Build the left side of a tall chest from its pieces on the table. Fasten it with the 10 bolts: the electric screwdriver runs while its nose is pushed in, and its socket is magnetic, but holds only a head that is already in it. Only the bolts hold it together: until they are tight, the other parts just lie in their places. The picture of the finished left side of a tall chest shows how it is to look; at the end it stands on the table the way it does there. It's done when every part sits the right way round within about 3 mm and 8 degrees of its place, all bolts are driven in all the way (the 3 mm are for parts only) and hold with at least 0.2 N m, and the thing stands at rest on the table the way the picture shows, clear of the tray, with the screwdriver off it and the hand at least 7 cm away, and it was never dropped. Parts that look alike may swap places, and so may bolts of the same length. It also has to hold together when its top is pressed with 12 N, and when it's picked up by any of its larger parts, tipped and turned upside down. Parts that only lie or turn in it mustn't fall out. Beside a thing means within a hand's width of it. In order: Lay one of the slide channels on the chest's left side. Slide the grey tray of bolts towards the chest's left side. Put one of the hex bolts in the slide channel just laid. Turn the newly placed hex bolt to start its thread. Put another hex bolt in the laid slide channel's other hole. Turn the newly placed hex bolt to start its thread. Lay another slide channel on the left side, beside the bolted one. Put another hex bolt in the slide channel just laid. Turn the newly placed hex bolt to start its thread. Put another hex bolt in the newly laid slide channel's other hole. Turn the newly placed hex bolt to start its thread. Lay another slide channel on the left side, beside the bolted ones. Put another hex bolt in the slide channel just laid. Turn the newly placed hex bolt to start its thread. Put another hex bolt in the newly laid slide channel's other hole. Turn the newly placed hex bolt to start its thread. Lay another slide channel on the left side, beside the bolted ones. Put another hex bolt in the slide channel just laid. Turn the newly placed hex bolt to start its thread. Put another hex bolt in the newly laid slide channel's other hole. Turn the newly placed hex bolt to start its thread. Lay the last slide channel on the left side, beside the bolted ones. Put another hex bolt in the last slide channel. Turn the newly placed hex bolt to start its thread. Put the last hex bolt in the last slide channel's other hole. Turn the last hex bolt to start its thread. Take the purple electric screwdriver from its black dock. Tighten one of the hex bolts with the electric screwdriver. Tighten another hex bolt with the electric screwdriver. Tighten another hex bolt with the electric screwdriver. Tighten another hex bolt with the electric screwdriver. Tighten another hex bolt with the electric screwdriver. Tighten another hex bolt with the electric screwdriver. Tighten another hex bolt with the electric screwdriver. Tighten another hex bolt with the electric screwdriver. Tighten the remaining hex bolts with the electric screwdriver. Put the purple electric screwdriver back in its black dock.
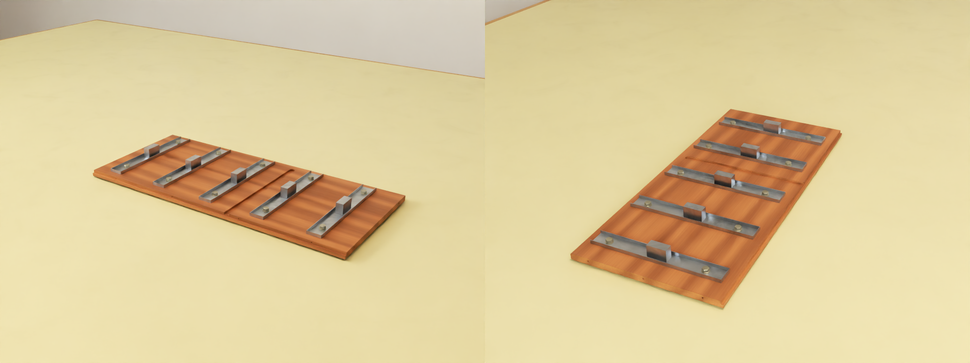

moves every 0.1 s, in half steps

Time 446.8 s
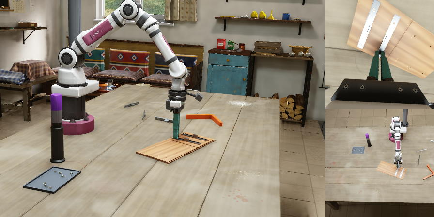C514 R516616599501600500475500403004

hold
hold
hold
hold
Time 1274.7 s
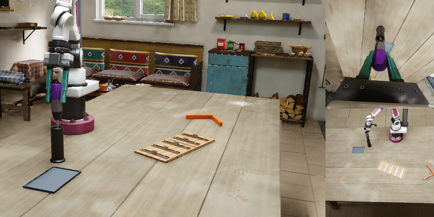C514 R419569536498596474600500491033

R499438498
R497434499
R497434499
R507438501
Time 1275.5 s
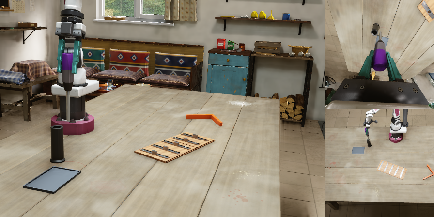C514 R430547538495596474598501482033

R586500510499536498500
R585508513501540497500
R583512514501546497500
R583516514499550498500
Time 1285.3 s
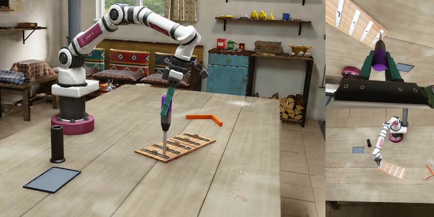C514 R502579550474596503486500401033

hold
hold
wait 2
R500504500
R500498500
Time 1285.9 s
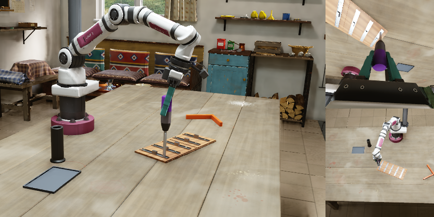C514 R502579550474596503486500401033

R501498506496500500500
R502504513491500500500
R505504518487500502500
R504502525483500502500
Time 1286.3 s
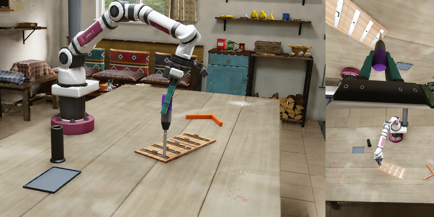C514 R502578552473596497486493401033

R503502528480500501500
R505504531479502502500
R503504532479500502500
R502504530480500501500
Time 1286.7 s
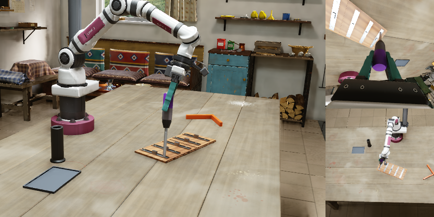C514 R503579559471594480487476404033

R505504531481500503500
R506502530482500505500
R505504527485500501500
R503508523487500500500
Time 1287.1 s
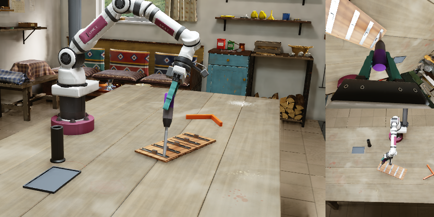C514 R504580565469589466487461409033

R502504517491500500500
R501500506
hold
hold
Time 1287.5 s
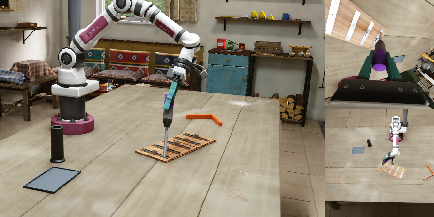C514 R504581567469587463487457411033

hold
hold
hold
hold
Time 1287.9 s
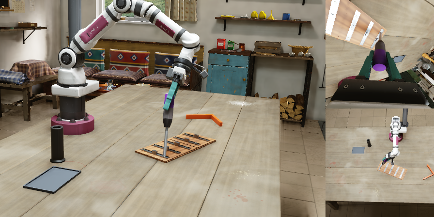C514 R504581567469587463487457411033

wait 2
R501498502
R501494502
R496486500504502498500
R484472499510504497500
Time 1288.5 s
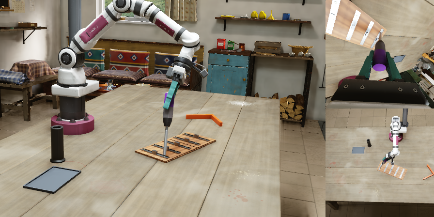C514 R504580567469588464487458410033

R470464497518510495500
R448466490531520491500
R437476487539524489500
R440486488538524492500
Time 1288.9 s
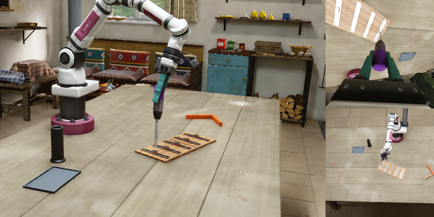C514 R495574566472595483475476406033

R448494490533522494500
R461508493525516496500
R476512497515510499500
R489508496
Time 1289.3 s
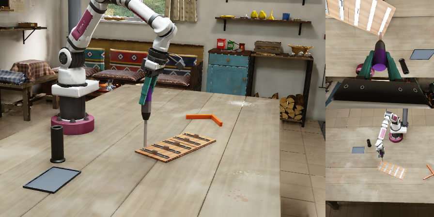C514 R485575564476596510461500408033

R497502499
hold
hold
hold
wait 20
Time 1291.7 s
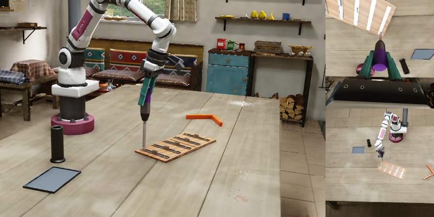C514 R485575564476596510461500408033

R502502504
R502506508
R501512506
R501516502
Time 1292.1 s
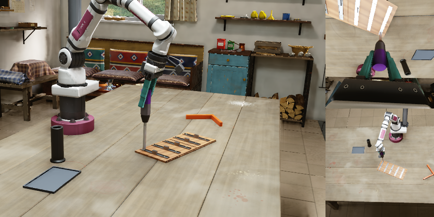C514 R485577565476596510461500408033

R500514500
R500512500
hold
R500504500
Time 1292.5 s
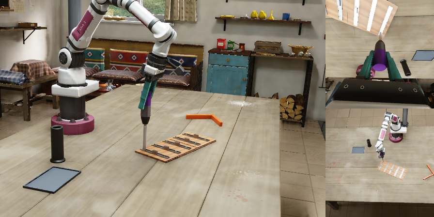C514 R485578565475596510461500408033

hold
R500508500
hold
hold
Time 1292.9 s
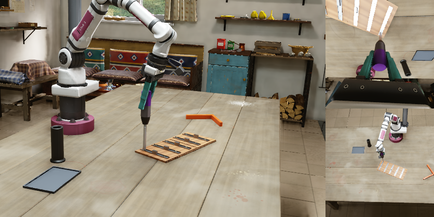C514 R485578565475596510461500408033

hold
R498508501
hold
hold
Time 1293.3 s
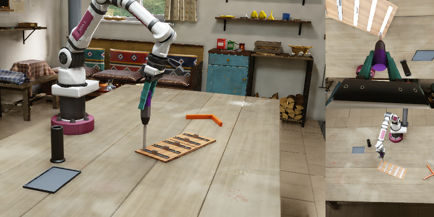C514 R485579565476596510461500408033

hold
R500508500
hold
hold
